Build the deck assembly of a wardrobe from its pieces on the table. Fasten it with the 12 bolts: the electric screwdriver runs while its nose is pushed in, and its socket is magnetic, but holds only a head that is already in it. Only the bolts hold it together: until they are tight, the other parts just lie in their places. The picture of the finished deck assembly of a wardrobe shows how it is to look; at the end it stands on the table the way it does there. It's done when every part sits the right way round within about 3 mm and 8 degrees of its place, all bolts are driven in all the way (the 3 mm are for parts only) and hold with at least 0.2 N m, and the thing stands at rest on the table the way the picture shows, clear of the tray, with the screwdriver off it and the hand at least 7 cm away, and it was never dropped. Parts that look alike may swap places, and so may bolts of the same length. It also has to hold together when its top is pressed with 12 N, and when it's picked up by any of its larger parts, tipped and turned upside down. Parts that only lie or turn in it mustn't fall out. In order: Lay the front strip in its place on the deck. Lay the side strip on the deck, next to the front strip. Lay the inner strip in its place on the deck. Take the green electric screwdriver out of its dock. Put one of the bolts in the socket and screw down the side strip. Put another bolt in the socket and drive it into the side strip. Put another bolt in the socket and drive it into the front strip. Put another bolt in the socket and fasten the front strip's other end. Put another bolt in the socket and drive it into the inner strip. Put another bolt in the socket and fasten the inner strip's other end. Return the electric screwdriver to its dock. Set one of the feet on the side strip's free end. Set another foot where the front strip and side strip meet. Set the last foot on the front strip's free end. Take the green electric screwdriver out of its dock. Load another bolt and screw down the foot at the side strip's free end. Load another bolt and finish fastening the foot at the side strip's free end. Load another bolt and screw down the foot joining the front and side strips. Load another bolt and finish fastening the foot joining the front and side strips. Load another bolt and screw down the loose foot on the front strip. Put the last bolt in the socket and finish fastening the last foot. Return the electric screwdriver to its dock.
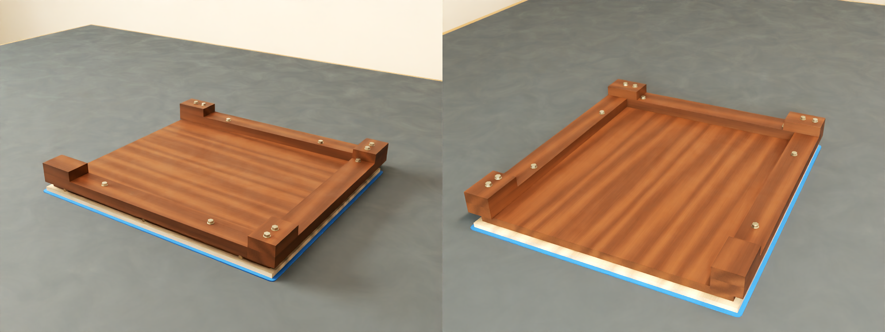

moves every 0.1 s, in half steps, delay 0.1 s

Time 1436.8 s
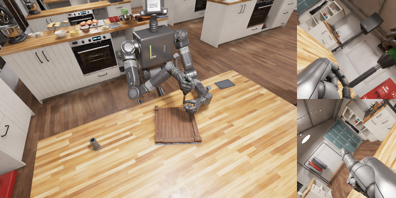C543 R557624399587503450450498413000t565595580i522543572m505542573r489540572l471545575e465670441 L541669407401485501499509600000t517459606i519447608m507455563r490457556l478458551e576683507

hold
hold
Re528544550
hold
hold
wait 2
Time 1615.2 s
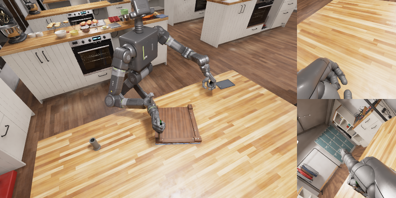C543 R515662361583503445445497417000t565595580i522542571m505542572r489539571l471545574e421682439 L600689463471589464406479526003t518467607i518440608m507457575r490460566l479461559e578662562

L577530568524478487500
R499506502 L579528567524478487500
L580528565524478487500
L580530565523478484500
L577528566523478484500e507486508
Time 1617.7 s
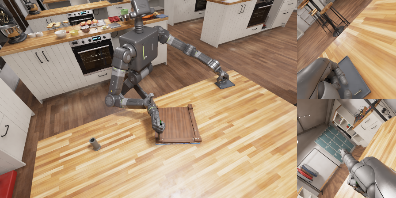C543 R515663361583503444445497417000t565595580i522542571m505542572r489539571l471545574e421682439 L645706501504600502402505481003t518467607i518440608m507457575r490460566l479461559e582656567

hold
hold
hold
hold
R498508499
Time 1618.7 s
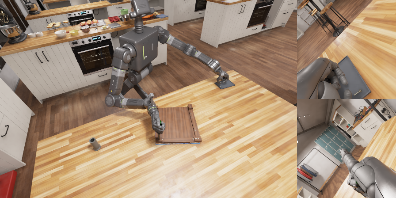C543 R515663361583503444444497417000t565595580i522542571m505542572r489539571l471545574e421682439 L645706501504600502402505481003t518467607i518440608m507457575r490460566l479461559e582656567

hold
hold
R497506501
hold
R497508501
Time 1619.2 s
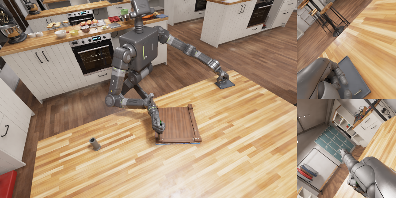C543 R515664361583503444444497417000t565595580i522542571m505542572r489539571l471545574e421682439 L645706501504600502402505481003t518467607i518440608m507457575r490460566l479461559e582656567

hold
hold
hold
hold
hold
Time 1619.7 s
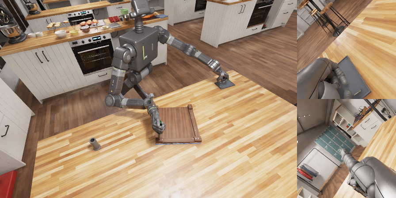C543 R515664361583503444444497417000t565595580i522542571m505542572r489539571l471545574e421683440 L645706501504600502402505481003t518467607i518440608m507457575r490460566l479461559e582656567

hold
Ri500501496m500501496l500500498
hold
hold
R497508501
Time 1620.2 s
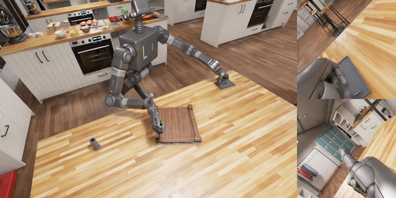C543 R515664361583503445445498417000t566595580i522542571m505541571r489538570l471544574e421682440 L645706501504600502402505481003t518467607i518440608m507457575r490460566l479461559e582656567

hold
hold
R499508502
hold
hold
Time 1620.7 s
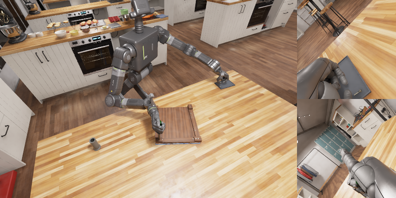C543 R515664361583503444444497417000t566595580i522541571m505541571r489538570l471544574e421683440 L645706501504600502402505481003t518467607i518440608m507457575r490460566l479461559e582656567

hold
R499508502
hold
hold
hold
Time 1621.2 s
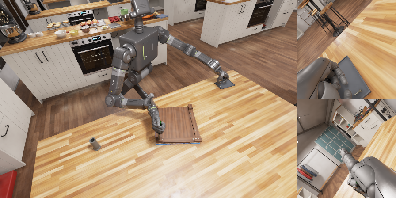C543 R515664361583503444445497417000t566595580i522541571m505541571r489538570l471544574e421683440 L645706501504600502402505481003t518467607i518440608m507457575r490460566l479461559e582656567

hold
hold
hold
hold
hold
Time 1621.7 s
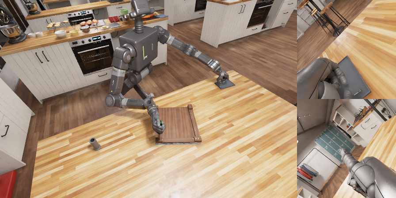C543 R515664361583503444445497417000t566595580i522541571m505541571r489538570l471544574e421683440 L645706501504600502402505481003t518467607i518440608m507457575r490460566l479461559e582656567

hold
hold
hold
hold
hold
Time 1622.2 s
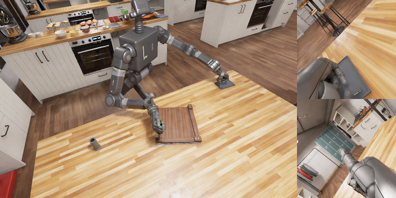C543 R515664361583503444445497417000t566595580i522541571m505541571r489538570l471544574e421683440 L645706501504600502402505481003t518467607i518440608m507457575r490460566l479461559e582656567

hold
hold
hold
hold
hold
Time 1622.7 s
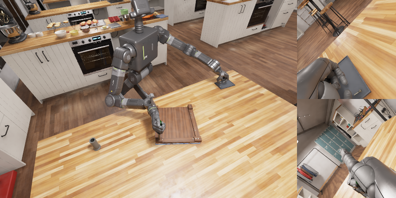C543 R515664361583503444445497417000t566595580i522541571m505541571r489538570l471544574e421683440 L645706501504600502402505481003t518467607i518440608m507457575r490460566l479461559e582656567

hold
hold
hold
hold
hold
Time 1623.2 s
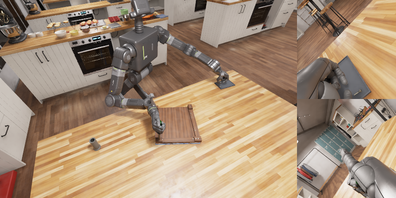C543 R515664361583503444445497417000t566595580i522541571m505541571r489538570l471544574e421683440 L645706501505600502402505481003t518467607i518440608m507457575r490460566l479461559e582656567

hold
hold
hold
hold
hold
